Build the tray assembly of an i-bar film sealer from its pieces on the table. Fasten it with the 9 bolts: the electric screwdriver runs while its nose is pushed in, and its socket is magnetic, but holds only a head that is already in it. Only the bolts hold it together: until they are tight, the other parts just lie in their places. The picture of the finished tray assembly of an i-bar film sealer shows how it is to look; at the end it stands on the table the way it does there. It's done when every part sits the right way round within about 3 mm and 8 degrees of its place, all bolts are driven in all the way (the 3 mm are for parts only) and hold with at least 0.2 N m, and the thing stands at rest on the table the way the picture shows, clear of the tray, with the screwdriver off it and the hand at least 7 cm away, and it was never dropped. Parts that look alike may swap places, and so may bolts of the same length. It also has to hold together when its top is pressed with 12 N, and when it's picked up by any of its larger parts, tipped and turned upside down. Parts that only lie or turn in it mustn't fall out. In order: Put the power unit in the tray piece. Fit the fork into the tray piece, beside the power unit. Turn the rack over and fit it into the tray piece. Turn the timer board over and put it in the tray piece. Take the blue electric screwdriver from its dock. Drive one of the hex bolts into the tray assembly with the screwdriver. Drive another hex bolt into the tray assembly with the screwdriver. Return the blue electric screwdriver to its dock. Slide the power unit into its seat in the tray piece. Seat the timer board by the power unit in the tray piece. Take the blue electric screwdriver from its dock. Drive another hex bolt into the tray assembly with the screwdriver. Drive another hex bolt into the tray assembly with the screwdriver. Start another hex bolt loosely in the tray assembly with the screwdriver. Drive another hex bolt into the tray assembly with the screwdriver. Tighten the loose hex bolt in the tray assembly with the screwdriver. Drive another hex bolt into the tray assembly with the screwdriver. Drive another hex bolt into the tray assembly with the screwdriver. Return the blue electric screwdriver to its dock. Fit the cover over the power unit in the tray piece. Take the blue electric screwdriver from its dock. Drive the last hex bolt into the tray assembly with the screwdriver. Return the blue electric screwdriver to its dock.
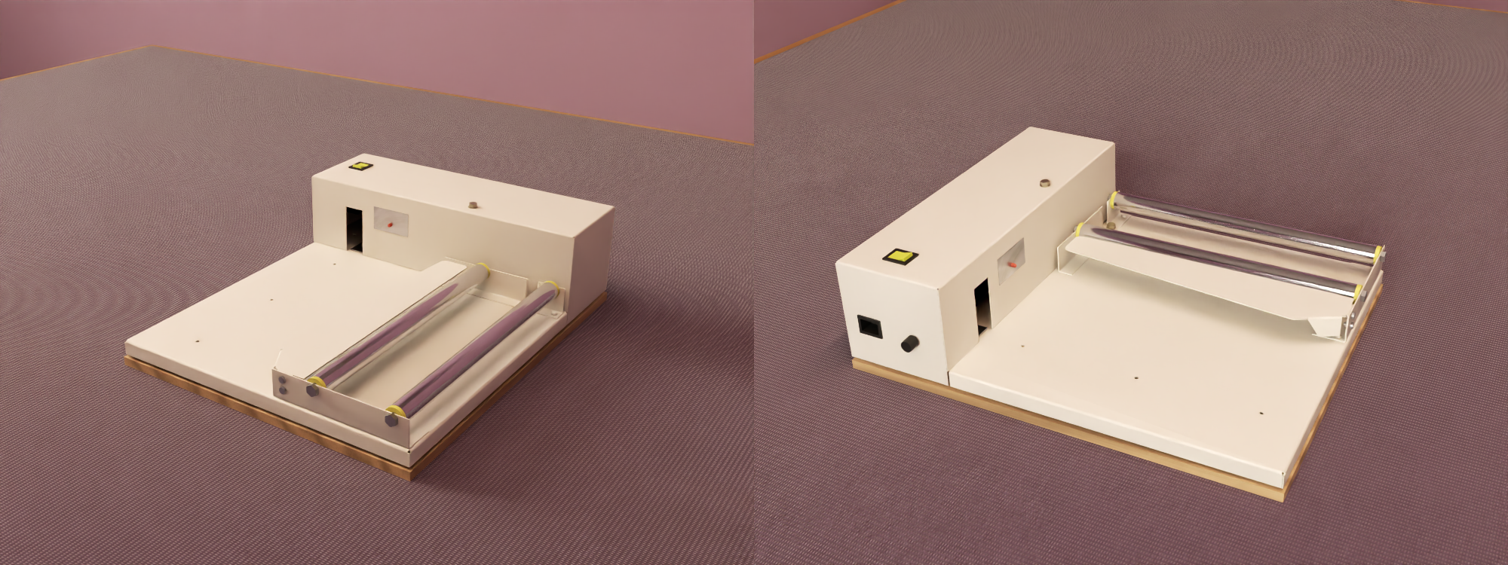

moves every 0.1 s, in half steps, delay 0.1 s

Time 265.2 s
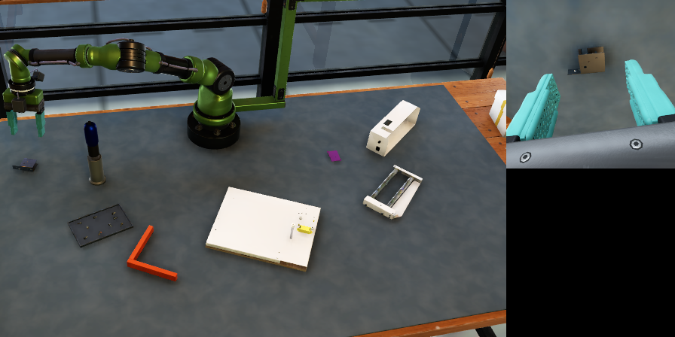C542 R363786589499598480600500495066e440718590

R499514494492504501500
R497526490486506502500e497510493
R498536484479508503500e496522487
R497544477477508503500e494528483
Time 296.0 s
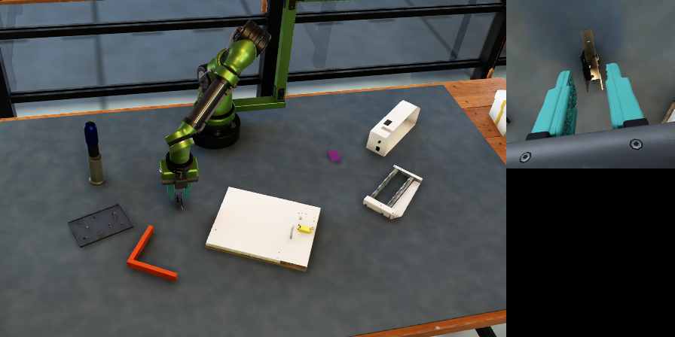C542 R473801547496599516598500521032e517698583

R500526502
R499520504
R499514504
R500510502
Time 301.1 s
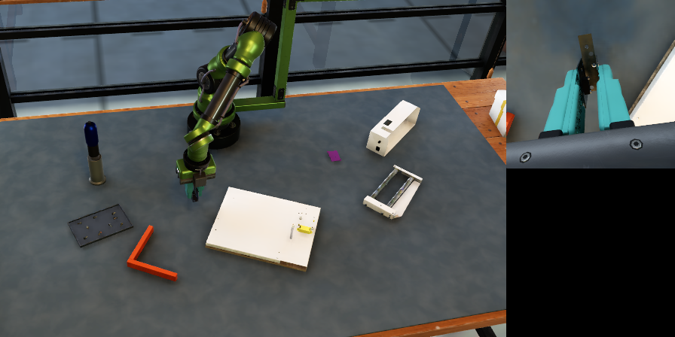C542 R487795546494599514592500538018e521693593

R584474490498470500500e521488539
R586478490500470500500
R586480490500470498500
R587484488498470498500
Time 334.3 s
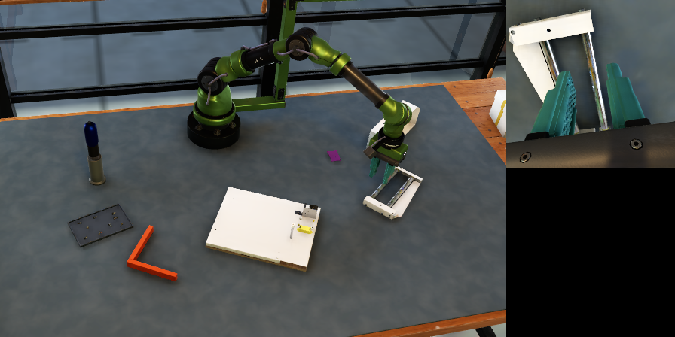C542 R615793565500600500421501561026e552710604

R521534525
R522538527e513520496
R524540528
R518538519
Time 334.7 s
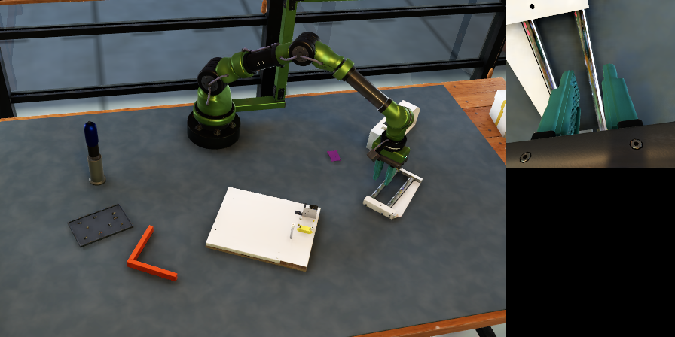C542 R620801571500600500421501561026e555714604

R512534512
R507530507
R503526505
R500522502
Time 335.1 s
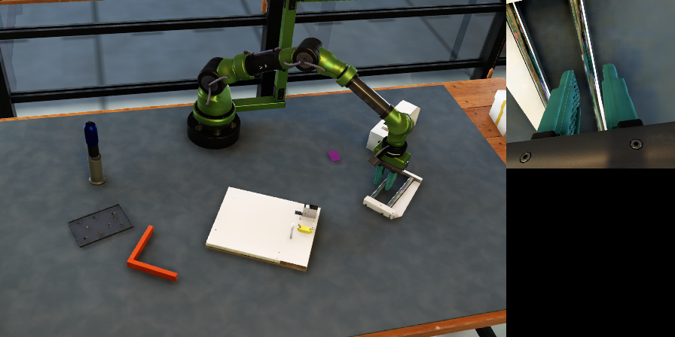C542 R621808573500600499421501561026e557718604

R500514500
R500506500
hold
hold
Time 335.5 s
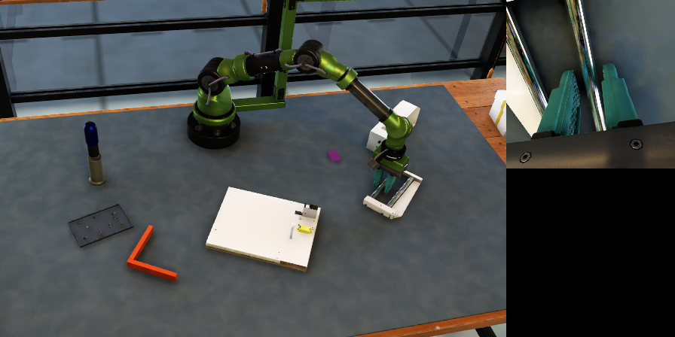C542 R621810573501600500421501561026e558719603

R500500500500500500474
hold
hold
hold
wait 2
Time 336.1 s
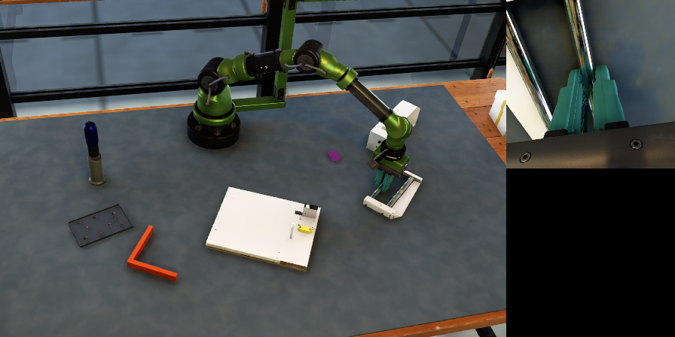C542 R621810573501600500421501561012e558719603

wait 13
R500492500
R500482502502502500500
R499470504506504501500
R495460507512508500500
R488454512520512501500
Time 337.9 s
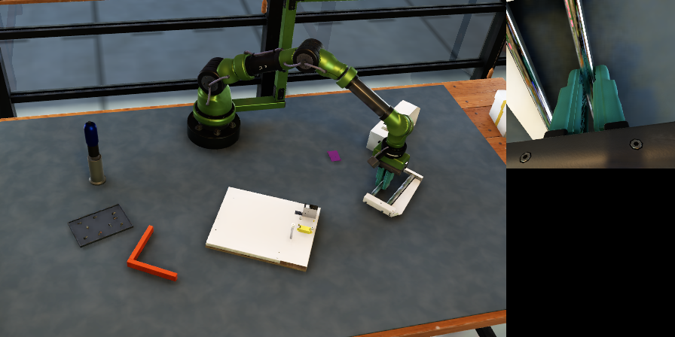C542 R621805574500600503422498563012e556717603

R483454518530516504500
R481454523537522507500
R478454527543526510500
R476458527545526512500
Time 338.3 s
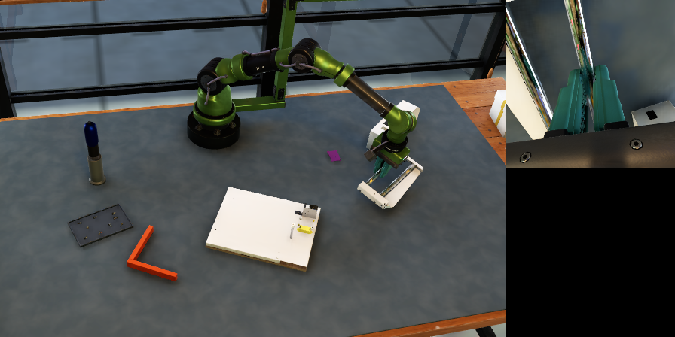C542 R617795578498596527432479571012e553716597

R476462527546524515500
R474466525546524519500
R472468524546522521500
R472472524546520521500
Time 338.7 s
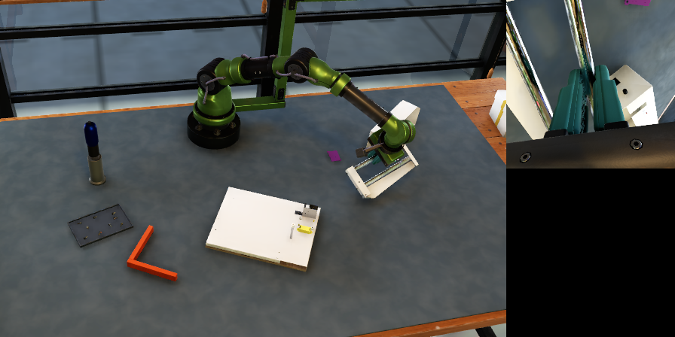C542 R611787584495581559451447569012e551720589

R474474525545520523500
R475478523545518525500
R475480523545516527500
R475484523544512529500
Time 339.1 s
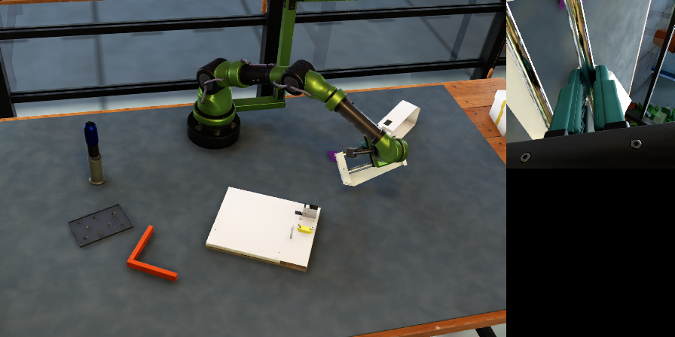C542 R605782589493555583472419551012e549726583

R475488521546510529500
R475494519544508529500
R475498519540506528500e482538467
R480506515535504525500
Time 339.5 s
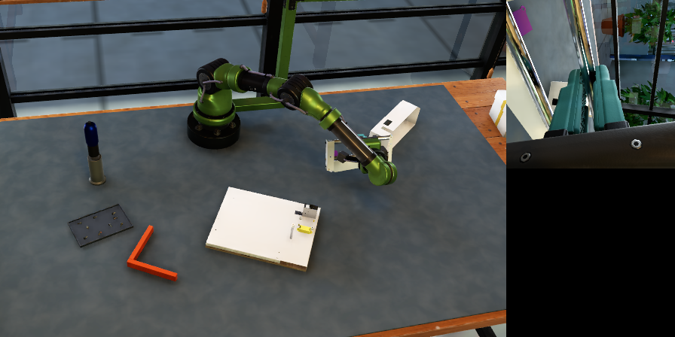C542 R600780594492522597495403522012e546734576

R484512510529502520500e484542471
R489518507520500513500
R493520505511500506500
R497518504504500503500e495520491
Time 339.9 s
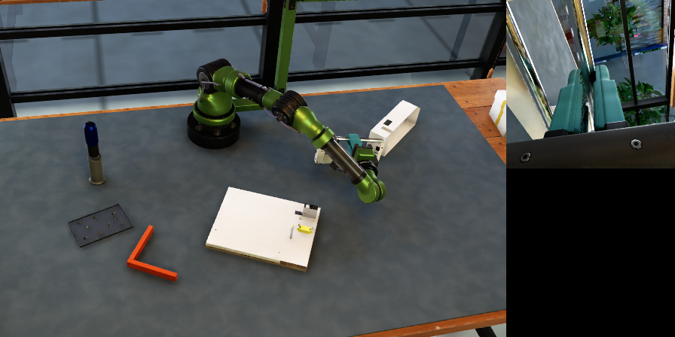C542 R597783596491502600509400503012e544742572

R500514500
hold
hold
R500500502
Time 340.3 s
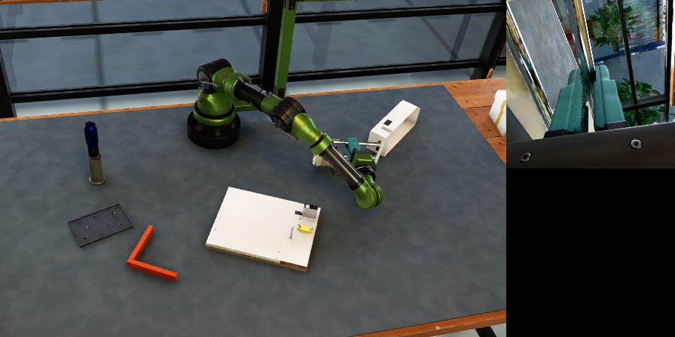C542 R596786596491501600509400502012e544744571

R500500502502500500500
hold
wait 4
R500500500
R500502500
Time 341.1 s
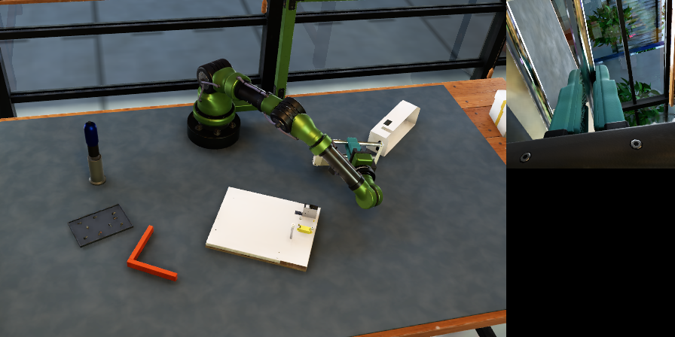C542 R596786596491501600509400501012e544744571

R500504500
R500506500
R500506500
R500506500
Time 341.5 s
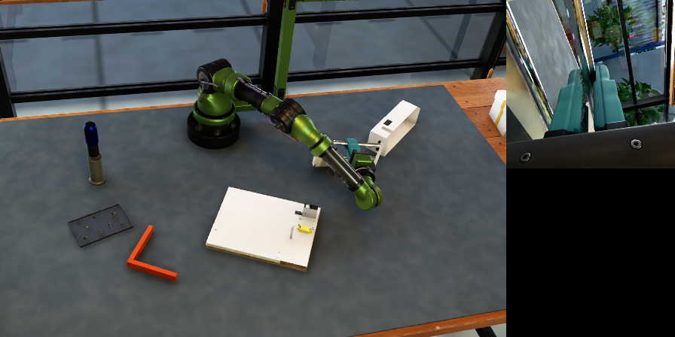C542 R596787596491500600510400501012e544745571

R500504500500500500515
R500504500498500500514
hold
hold
